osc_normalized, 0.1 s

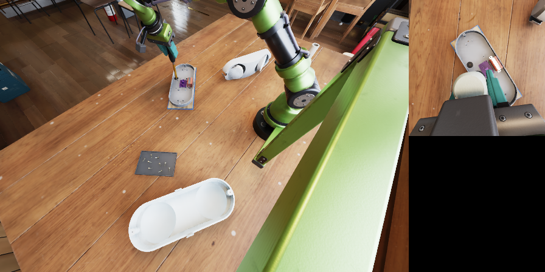R 513 89 183, 10 -42 -90, -96 -28 3, 34. Camera 21 451 527, 30 -36 -88, -77 -64 0

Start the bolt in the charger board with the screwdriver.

[0.011, -0.010, -0.004, -0.013, -0.019, -0.013, 1.00]
